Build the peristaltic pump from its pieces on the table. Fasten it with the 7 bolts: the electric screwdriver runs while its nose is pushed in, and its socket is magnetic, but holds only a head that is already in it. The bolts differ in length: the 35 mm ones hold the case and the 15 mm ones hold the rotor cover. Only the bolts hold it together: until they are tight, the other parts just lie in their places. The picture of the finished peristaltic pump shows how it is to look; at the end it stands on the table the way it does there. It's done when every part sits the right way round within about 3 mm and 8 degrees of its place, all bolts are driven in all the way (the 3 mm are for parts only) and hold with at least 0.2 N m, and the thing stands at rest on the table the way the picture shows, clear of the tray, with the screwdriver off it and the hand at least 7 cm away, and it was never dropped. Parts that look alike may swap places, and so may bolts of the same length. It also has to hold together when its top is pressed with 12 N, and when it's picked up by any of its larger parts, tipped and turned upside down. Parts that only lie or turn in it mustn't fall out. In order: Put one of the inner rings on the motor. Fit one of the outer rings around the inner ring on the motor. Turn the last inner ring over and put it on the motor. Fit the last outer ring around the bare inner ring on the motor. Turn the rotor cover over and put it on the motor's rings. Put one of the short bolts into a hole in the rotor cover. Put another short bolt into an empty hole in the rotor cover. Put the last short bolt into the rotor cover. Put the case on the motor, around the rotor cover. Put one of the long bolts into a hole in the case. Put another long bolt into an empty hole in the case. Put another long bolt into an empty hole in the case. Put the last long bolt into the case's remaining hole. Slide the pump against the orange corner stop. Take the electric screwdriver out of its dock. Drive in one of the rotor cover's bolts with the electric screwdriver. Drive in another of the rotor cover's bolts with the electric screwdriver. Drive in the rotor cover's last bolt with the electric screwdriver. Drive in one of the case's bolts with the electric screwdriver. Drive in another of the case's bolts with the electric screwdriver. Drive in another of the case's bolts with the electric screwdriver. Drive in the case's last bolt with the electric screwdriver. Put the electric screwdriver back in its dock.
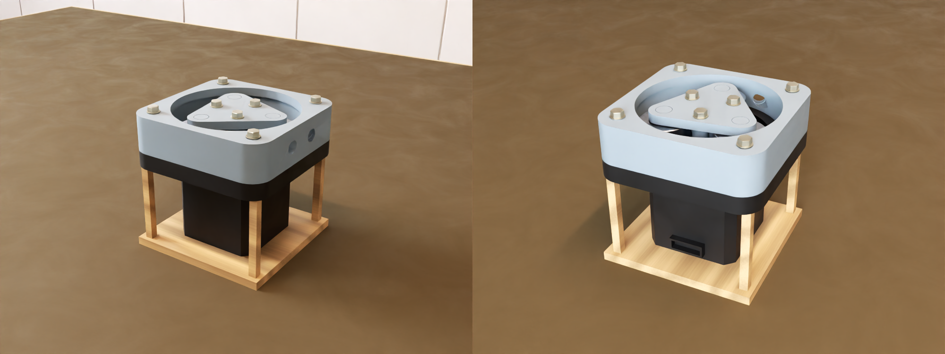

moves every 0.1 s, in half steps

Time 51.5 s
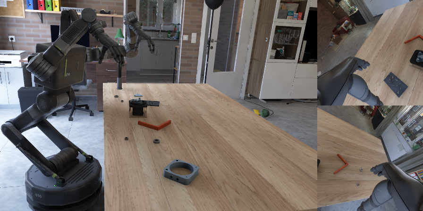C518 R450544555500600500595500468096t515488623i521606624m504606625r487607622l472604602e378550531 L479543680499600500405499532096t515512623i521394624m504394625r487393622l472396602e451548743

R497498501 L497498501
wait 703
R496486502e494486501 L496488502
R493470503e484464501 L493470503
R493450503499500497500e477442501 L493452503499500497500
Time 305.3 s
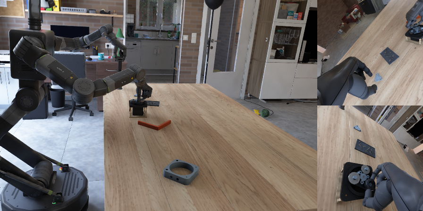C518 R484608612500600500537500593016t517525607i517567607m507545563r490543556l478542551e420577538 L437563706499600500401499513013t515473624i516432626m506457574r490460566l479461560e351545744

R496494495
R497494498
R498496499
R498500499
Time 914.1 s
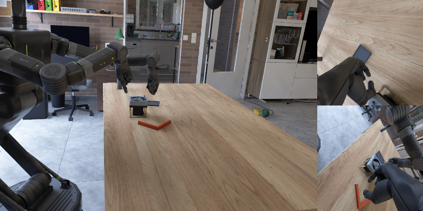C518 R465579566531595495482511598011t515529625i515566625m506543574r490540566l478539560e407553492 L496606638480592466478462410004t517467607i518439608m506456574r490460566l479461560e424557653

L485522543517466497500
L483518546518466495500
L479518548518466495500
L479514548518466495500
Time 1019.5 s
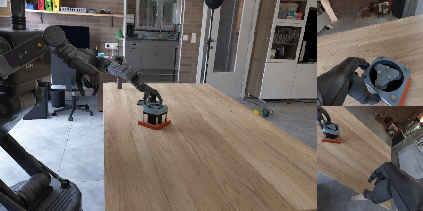C518 R443562481500600501599500517011t515529625i515566625m507543574r490540566l478539560e359551441 L500611595516590459408499462070t514497624i523411625m506412626r490459565l479461558e416566663

Lt501501500i501497500m500496500
Lt501497501i500504500m500502500
Lt501498500
Lt502497500
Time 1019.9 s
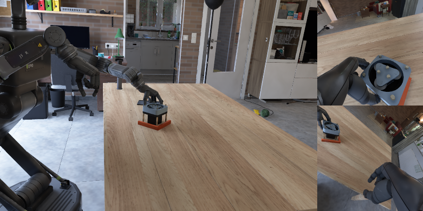C518 R443562481500600501599500517011t515529625i515566625m506543574r490540566l478539560e359551441 L500612595515590460408499462073t513498624i524409625m506411626r490459565l479461558e416567663

hold
hold
hold
hold
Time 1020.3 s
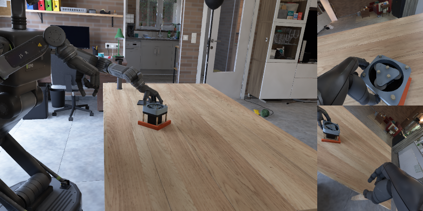C518 R443562481500600501599500517011t515529625i515566625m506543574r490540566l478539560e359551441 L500612595516590460408499462072t513498624i524410625m506412626r490459565l479461558e416567663

hold
hold
hold
hold
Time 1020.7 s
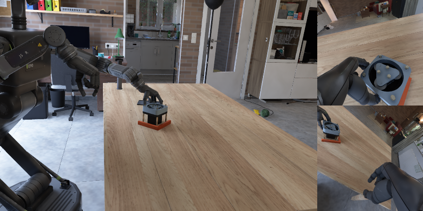C518 R443562481500600501599500517011t515529625i515566625m506543574r490540566l478539560e359551441 L500612595516590460408499462072t513498624i524410625m506412626r490459565l479461558e416567663

hold
hold
hold
hold
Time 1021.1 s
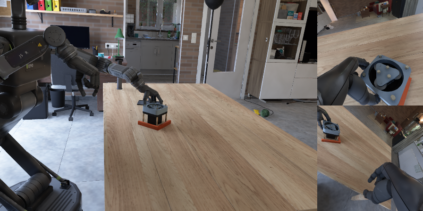C518 R443562481500600501599500517011t515529625i515566625m506543574r490540566l478539560e359551441 L500612595516590460408499462072t513498624i524410625m506412626r490459565l479461558e416567663

hold
hold
hold
hold
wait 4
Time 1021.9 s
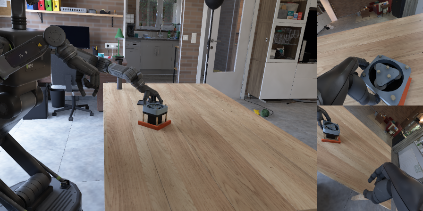C518 R443562481500600501599500517011t515529625i515566625m506543574r490540566l478539560e359551441 L500612595516590460408499462072t513498624i524410625m506412626r490459565l479461558e416567663

hold
hold
hold
hold
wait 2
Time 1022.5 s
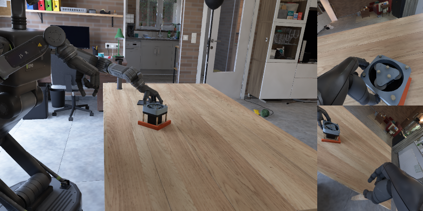C518 R443562481500600501599500517011t515529625i515566625m506543574r490540566l478539560e359551441 L500612595516590460408499462072t513498624i524410625m506412626r490459565l479461558e416567663

hold
hold
hold
hold
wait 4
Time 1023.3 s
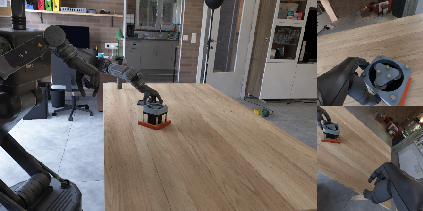C518 R443562481500600501599500517011t515529625i515566625m506543574r490540566l478539560e359551441 L500612595516590460408499462072t513498624i524410625m506412626r490459565l479461558e416567663

hold
hold
hold
hold
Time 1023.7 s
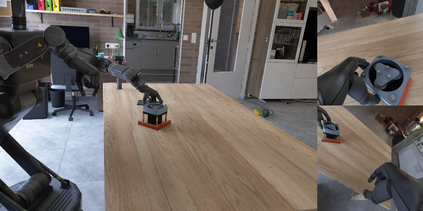C518 R443562481500600501599500517011t515529625i515566625m506543574r490540566l478539560e359551441 L500612595516590460408499462072t513498624i524410625m506412626r490459565l479461558e416567663

hold
hold
hold
hold
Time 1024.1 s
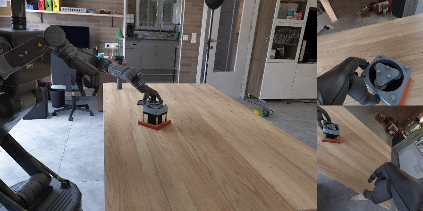C518 R443562481500600501599500517011t515529625i515566625m506543574r490540566l478539560e359551441 L500612595516590460408499462072t513498624i524410625m506412626r490459565l479461558e416567663

hold
hold
hold
hold
hold
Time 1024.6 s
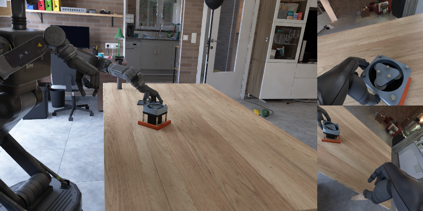C518 R443562481500600501599500517011t515529625i515566625m506543574r490540566l478539560e359551441 L500612595516590460408499462072t513498624i524410625m506412626r490459565l479461558e416567663

hold
hold
hold
hold
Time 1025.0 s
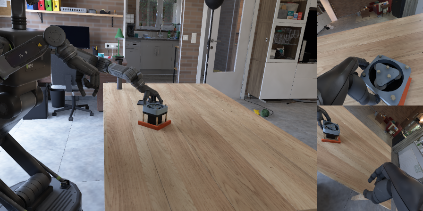C518 R443562481500600501599500517011t515529625i515566625m506543574r490540566l478539560e359551441 L500612595516590460408499462072t513498624i524410625m506412626r490459565l479461558e416567663

hold
hold
hold
hold
hold
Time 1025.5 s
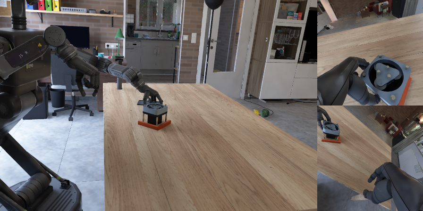C518 R443562481500600501599500517011t515529625i515566625m506543574r490540566l478539560e359551441 L500612595516590460408499462072t513498624i524410625m506412626r490459565l479461558e416567663

hold
hold
hold
hold
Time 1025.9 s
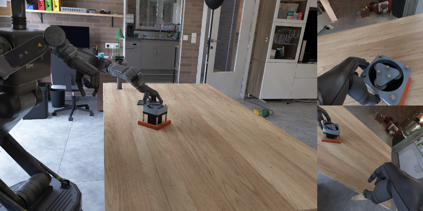C518 R443562481500600501599500517011t515529625i515566625m506543574r490540566l478539560e359551441 L500612595516590460408499462072t513498624i524410625m506412626r490459565l479461558e416567663

hold
hold
hold
hold
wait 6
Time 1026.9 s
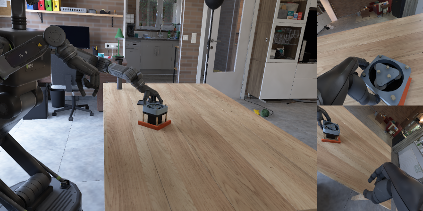C518 R443562481500600501599500517011t515529625i515566625m506543574r490540566l478539560e359551441 L500612595516590460408499462072t513498624i524410625m506412626r490459565l479461558e416567663

hold
hold
hold
hold
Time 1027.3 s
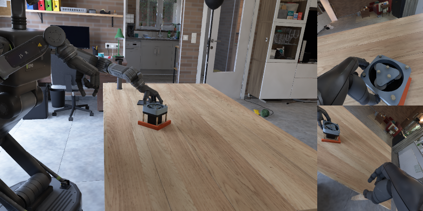C518 R443562481500600501599500517011t515529625i515566625m506543574r490540566l478539560e359551441 L500612595516590460408499462072t513498624i524410625m506412626r490459565l479461558e416567663

hold
hold
hold
hold
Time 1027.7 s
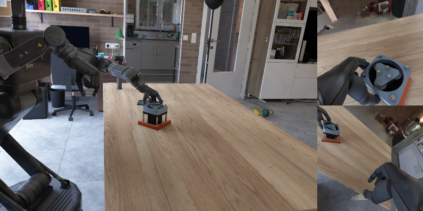C518 R443562481500600501599500517011t515529625i515566625m506543574r490540566l478539560e359551441 L500612595516590460408499462072t513498624i524410625m506412626r490459565l479461558e416567663

hold
hold
hold
hold
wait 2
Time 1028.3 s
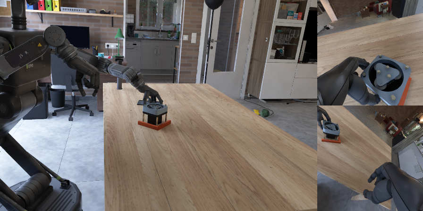C518 R443562481500600501599500517011t515529625i515566625m506543574r490540566l478539560e359551441 L500612595516590460408499462072t513498624i524410625m506412626r490459565l479461558e416567663

hold
hold
hold
hold
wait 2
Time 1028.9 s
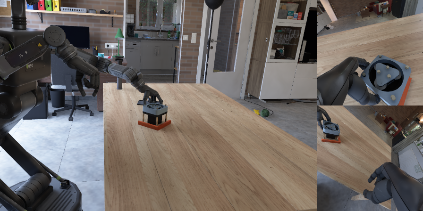C518 R443562481500600501599500517011t515529625i515566625m506543574r490540566l478539560e359551441 L500612595516590460408499462072t513498624i524410625m506412626r490459565l479461558e416567663

hold
hold
hold
hold
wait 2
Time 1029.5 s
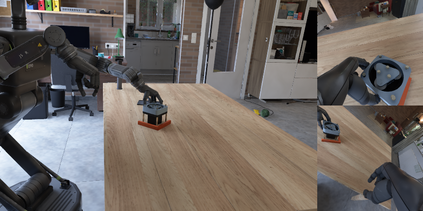C518 R443562481500600501599500517011t515529625i515566625m506543574r490540566l478539560e359551441 L500612595516590460408499462072t513498624i524410625m506412626r490459565l479461558e416567663

hold
hold
hold
hold
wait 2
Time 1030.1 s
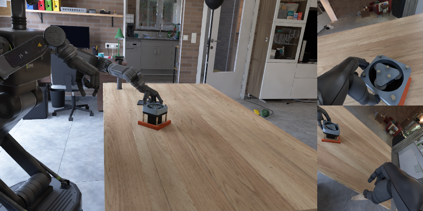C518 R443562481500600501599500517011t515529625i515566625m506543574r490540566l478539560e359551441 L500612595516590460408499462072t513498624i524410625m506412626r490459565l479461558e416567663

hold
hold
hold
hold
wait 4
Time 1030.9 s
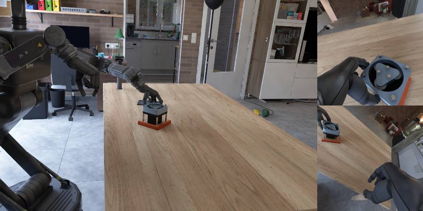C518 R443562481500600501599500517011t515529625i515566625m506543574r490540566l478539560e359551441 L500612595516590460408499462072t513498624i524410625m506412626r490459565l479461558e416567663

hold
hold
hold
hold
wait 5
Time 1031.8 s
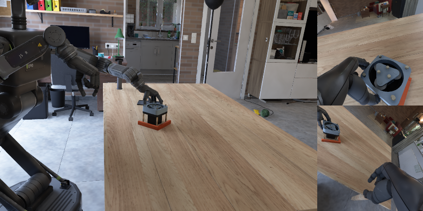C518 R443562481500600501599500517011t515529625i515566625m506543574r490540566l478539560e359551441 L500612595516590460408499462072t513498624i524410625m506412626r490459565l479461558e416567663

hold
hold
hold
hold
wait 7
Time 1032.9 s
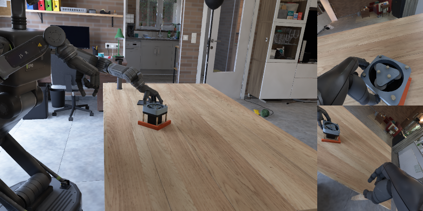C518 R443562481500600501599500517011t515529625i515566625m506543574r490540566l478539560e359551441 L500612595516590460408499462072t513498624i524410625m506412626r490459565l479461558e416567663

hold
hold
hold
hold
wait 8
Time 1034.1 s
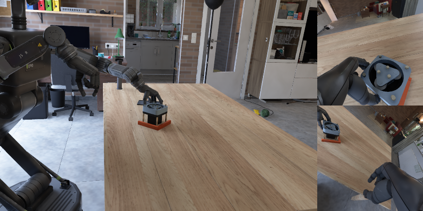C518 R443562481500600501599500517011t515529625i515566625m506543574r490540566l478539560e359551441 L500612595516590460408499462072t513498624i524410625m506412626r490459565l479461558e416567663

hold
hold
hold
hold
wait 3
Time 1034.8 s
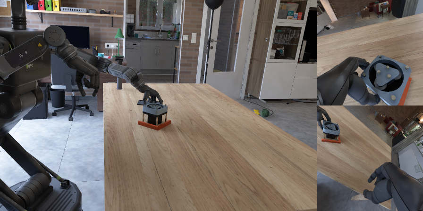C518 R443562481500600501599500517011t515529625i515566625m506543574r490540566l478539560e359551441 L500612595516590460408499462072t513498624i524410625m506412626r490459565l479461558e416567663

hold
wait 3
L496498499
L497498498500498500500
L498498496
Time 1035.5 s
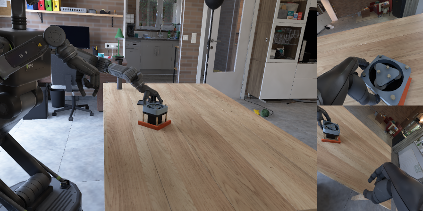C518 R443562481500600501599500517011t515529625i515566625m506543574r490540566l478539560e359551441 L500612595516590460408499461071t513497624i524410625m506412626r490459565l479461558e416567663

L499496494
L497496493
L498496492500498500500
L497496491
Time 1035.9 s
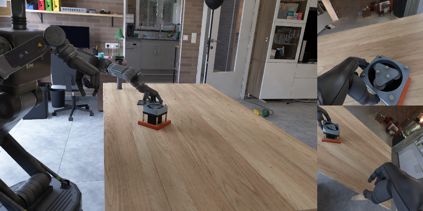C518 R443562481500600501599500517011t515529625i515566625m506543574r490540566l478539560e359551441 L500612594516590460408499460070t513497624i523410625m506412626r490459565l479461558e416567662

L498498492
L498498492
L497500491500498500500
L498498499500500500500
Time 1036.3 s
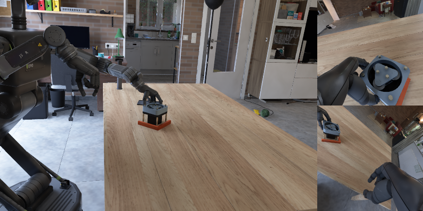C518 R443562481500600501599500517011t515529625i515566625m506543574r490540566l478539560e359551441 L500611593517590461409499459071t512497624i523410625m506412626r490459565l479461558e416567661

hold
L499500502500500500500
hold
Lt502497501
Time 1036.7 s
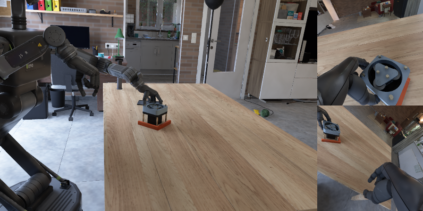C518 R443562481500600501599500517011t515529625i515566625m506543574r490540566l478539560e359551441 L500612594517590461409499459071t513497624i523410625m506412626r490459565l479461558e416567661

hold
hold
hold
hold
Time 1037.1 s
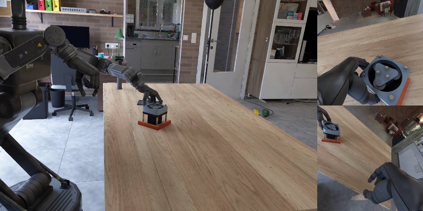C518 R443562481500600501599500517011t515529625i515566625m506543574r490540566l478539560e359551441 L500612594516590461409499459071t513497625i523410625m506412626r490459565l479461558e416567661

hold
Lt502498500
hold
hold
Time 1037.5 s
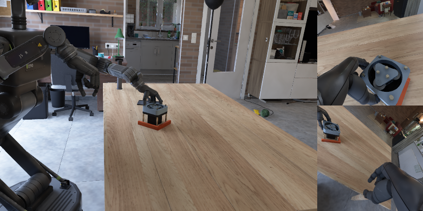C518 R443562481500600501599500517011t515529625i515566625m506543574r490540566l478539560e359551441 L500612594516590461409499459071t513497624i523411625m506412626r490459565l479461558e416567661

hold
hold
hold
hold
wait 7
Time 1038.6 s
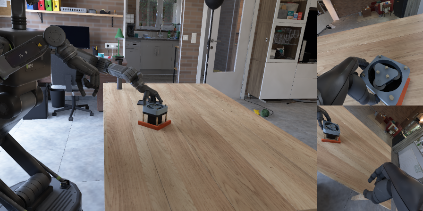C518 R443562481500600501599500517011t515529625i515566625m506543574r490540566l478539560e359551441 L500612594516590461409499459071t513497624i523411625m506412626r490459565l479461558e416567661

hold
hold
hold
hold
